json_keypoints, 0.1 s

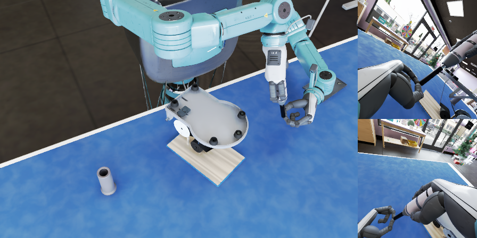R 478 78 265, 8 32 -94, 71 -68 -17, 27, tips 8 28 123, 25 69 126, 6 71 125. L 480 118 121, -23 -96 -15, -97 23 0, 0, tips 18 -41 106, 19 -54 108, 7 -45 63. Base. Camera 963 -477 980, -56 28 -78, 44 90 0
{"right": {"points": [468.9, 39.8, 378.2, 461.6, 94.1, 268.9, 495.0, 62.2, 260.9], "thumb": [8.0, 27.7, 123.3], "index": [24.6, 68.5, 125.7], "middle": [6.3, 70.7, 124.9]}, "left": {"points": [507.3, 233.6, 138.8, 470.6, 120.3, 121.1, 490.0, 115.7, 121.1], "thumb": [17.7, -41.0, 106.0], "index": [19.2, -54.1, 107.8], "middle": [6.7, -44.6, 63.1]}, "base": [0.0, 0.0, 0.000]}

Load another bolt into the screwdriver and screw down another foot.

{"right": {"points": [468.5, 40.2, 376.4, 466.3, 89.5, 265.9, 489.2, 67.6, 260.3], "thumb": [12.6, 44.8, 118.4], "index": [23.3, 61.0, 123.5], "middle": [6.6, 60.8, 121.3]}, "left": {"points": [507.6, 232.9, 138.8, 470.8, 119.6, 121.1, 490.3, 115.1, 121.2], "thumb": [20.2, -54.3, 97.2], "index": [22.0, -39.9, 97.3], "middle": [6.7, -44.6, 63.6]}}
